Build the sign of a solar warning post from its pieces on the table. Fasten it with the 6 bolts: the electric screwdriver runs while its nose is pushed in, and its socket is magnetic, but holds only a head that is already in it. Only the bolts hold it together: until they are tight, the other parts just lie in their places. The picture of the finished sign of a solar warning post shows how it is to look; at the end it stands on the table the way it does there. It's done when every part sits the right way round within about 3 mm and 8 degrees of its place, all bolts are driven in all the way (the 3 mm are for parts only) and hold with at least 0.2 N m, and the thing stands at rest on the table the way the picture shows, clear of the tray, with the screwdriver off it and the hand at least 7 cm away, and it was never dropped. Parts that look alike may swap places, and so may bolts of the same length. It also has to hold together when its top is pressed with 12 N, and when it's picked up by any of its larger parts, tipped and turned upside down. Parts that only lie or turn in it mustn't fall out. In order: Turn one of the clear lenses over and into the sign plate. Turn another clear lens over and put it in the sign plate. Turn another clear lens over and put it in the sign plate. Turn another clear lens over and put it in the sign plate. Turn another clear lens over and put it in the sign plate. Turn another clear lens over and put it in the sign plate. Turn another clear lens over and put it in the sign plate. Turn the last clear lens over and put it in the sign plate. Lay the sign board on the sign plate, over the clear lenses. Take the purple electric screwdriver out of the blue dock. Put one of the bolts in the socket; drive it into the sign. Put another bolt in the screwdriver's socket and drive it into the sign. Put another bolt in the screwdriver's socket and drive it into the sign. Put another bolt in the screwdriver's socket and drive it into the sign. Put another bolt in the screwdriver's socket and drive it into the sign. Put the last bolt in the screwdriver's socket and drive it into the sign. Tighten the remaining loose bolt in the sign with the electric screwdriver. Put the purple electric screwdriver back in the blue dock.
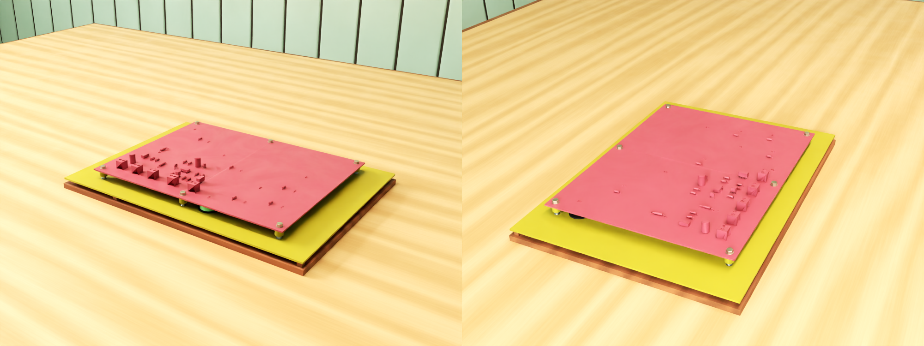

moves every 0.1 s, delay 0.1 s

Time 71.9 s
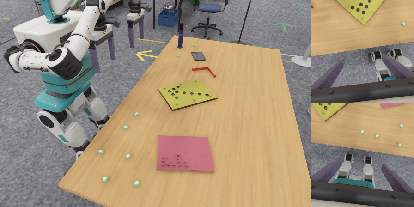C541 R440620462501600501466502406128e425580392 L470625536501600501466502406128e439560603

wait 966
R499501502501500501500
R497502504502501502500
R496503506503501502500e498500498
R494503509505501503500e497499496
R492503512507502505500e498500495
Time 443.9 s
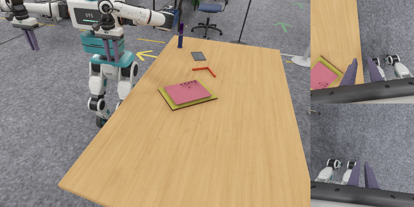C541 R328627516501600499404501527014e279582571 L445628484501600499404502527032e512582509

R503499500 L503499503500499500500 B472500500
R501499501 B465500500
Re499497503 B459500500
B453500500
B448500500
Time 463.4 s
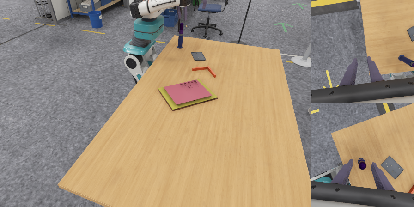C541 R557634683519597518565501424061e544575596 L610627737500600501467501406032e556588778

hold
hold
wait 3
R500502500
R501512499
R501523498e501508497
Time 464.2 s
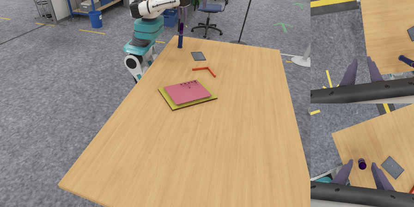C541 R557635683519596519565502424061e544576595 L610628737501600502467502406032e556588778

R501535497 Le498498501
R501541498
R500539499
R499533499
R499522500
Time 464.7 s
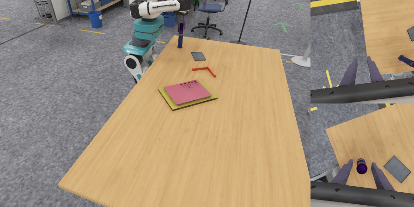C541 R557655682519596519565502424061e545586594 L610627737501600501467502406032e555588779

R500513500
R500507500
R500504500
hold
hold
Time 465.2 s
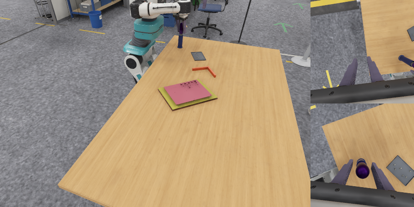C541 R557661682519596519565502424061e546588594 L610628737501600502467502406032e555588779

R500500500500500500460
R500500500500500500460
R500501500500500500460
hold
R500500500500500500460
R500500500500500500463
hold
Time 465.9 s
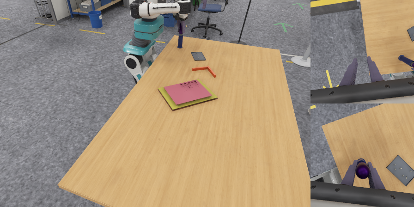C541 R557661682519596519565502424032e546588594 L610628737501600502467502406032e555588779

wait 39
R500500500
hold
hold
hold
hold
hold
hold
hold
hold
hold
hold
hold
hold
hold
hold
hold
R500494500 L500502496500501500477
R500483499 L500505488
R501469499 L499509478
R501457500 L498512470
R501451500 L498515465
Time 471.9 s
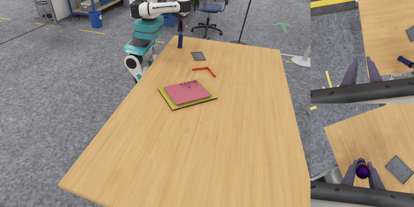C541 R557651682519596519565502424032e545582594 L609631730501600502466502406008e559588776

R500450500e495473501 L499516462
R499452497500501500500 L499516462
R499455490500503500500 L499515462
R499467477500506500500 L498515462
R499484461500510500500 L498515461
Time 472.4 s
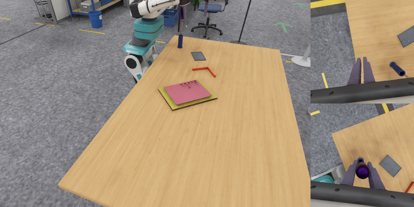C541 R557625679519596518563502422032e542570590 L608639709500600502467502406008e568588767

R498496452500513500500 L498515461e516500480
R498498450500514500500e486498459 L498515461
R499498450499514500500 L498515462
R498498449499514501500 L498516462
R497499449500514501500 L498516462
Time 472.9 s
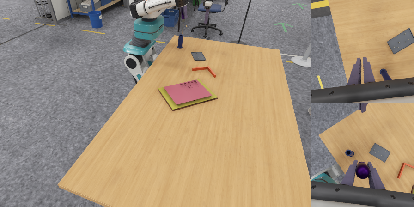C541 R557623655524596513544502410032e536570571 L607647690500600502467502406008e576589756

R498499450500514500500 L498516462
R498499450499514500500 L497516462
R498498450499514501500 L497516462499500499500
R498498450499514501500 L498516462
R498498450500514500500e466505469 L498515462e508504468
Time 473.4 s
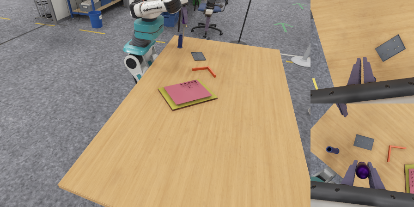C541 R556622626526596507518502402032e522573550 L606656668501600502467502406008e584592739

R498498449500513500500 L498515462
R498498450499513500500 L498515462
R498499451499514500500 L498516462
R498499450499514500500 L499516462
R497498450500514500500 L499515462
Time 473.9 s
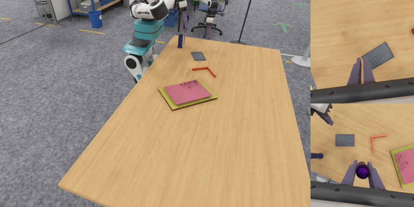C541 R555622598526596500492502400032e502578535 L605665647500600502467502406008e587596719

R497498450500514500500e466506487 L498514465e498504466
R498498457499512500500 L499512471
R498498468499508500500 L500508479
R499498481499505500500 L500505488
L500502495
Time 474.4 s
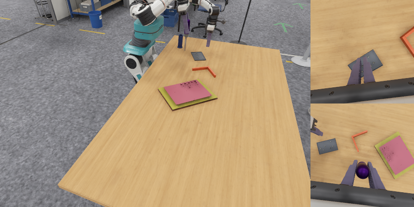C541 R554621572526596493468502405032e485582528 L604673629501600502467502406008e586599701

R500499500
R500499501500500500500
hold
hold
hold
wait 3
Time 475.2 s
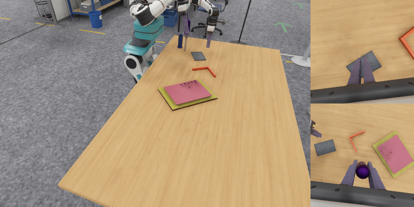C541 R554621571525596493467502406032e485582528 L604673628501600501467501406008e586599701

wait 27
L496502504500501500500
L491505510500504500500
L485508518500506500500
L479511525500508500500
L476513528500510500500
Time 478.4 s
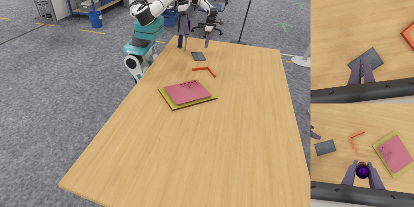C541 R554621571525596493467502406032e485582528 L599675634501600501460501408008e587601710

L475514529500510501500
L481517523500508501500e499505522
L490521512
L495522505501502501500
R500500499 L498519502
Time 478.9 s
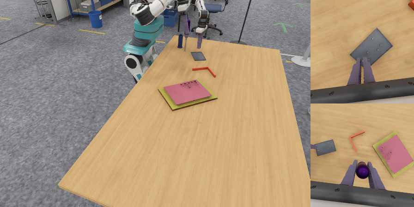C541 R554621571525596493467502406032e485582528 L589685646501600500448501415008e587606720

L499513500500500500500
hold
hold
hold
hold
hold
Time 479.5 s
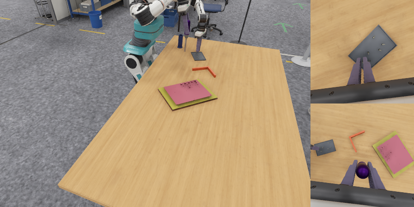C541 R554621571525596493467502406032e485582528 L589690646501600501448501415008e586607719

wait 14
L500501500500499500500
L501505500500495500500
L501509501500492500500
L501510501500492500500
L501509501500493500500
L500507500500496500500
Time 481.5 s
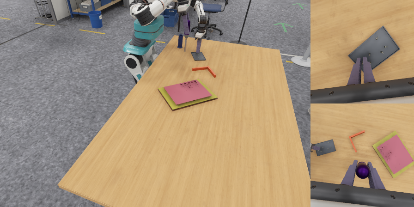C541 R554621571525596493467502406032e485582528 L589693646501600501458501409008e586610719

L500505500
L500503500
L500502500
hold
hold
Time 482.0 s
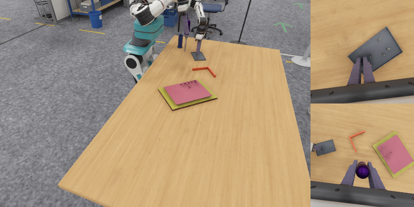C541 R554621571525596493467502406032e485582528 L589696646501600501460501409008e586611719

L500500500500500500497
hold
hold
L500500500500500500504
L500500500500500500504
hold
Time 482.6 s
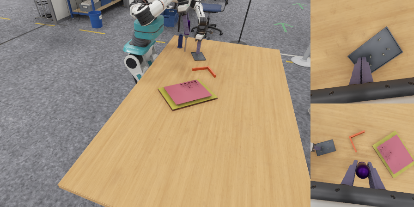C541 R554621571525596493467502406032e485582528 L589696646501600501460501409002e586611719

hold
hold
hold
hold
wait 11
R501499501 L500496500
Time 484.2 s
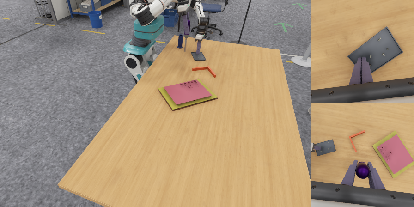C541 R554621571525596493467502406032e485582528 L589696646501600501460501409002e586611719

R503499502 L500485500
R505498504 L500474498499498501500
R507498505 L500467495497494504500e503485505
R509498506 L502470493495491508500
R511497507 L502481491494489510500
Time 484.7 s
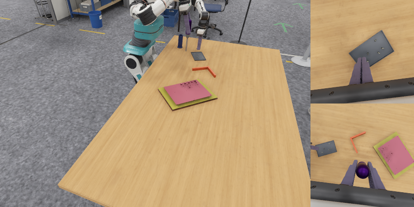C541 R557621573525597493467502406032e489582529 L590682644495600496467495406002e587605721

R512497508 L502492490493487511500
R514497509 L503496490493487511500
R515497510 L503495489493487511500
R515498510 L503495489493487511500
R515498510 L503495489494487511500
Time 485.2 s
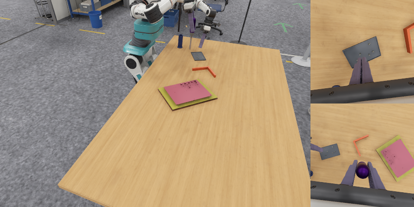C541 R565620578525597493467501406032e498580532 L591678637476595480495478403002e586609724

R515497510 L503495488494488512500
R515496510e514493508 L503495488494488512500
R515496510 L503495489494488512500
R515496510 L503494489494488512500
R515497509 L503494488495489513500
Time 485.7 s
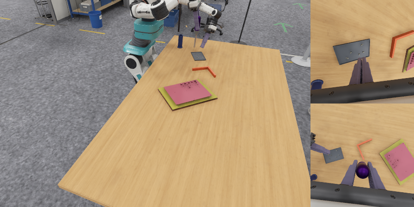C541 R573618584525597493467502406032e507577537 L593675630462584463524470408002e585614724

R515497509 L504493488495489513500
R515497510 L504493489495488513500
R515497511 L504493489495489513500
R515496510 L504493489495490514500
R515496509 L504493489495489514500
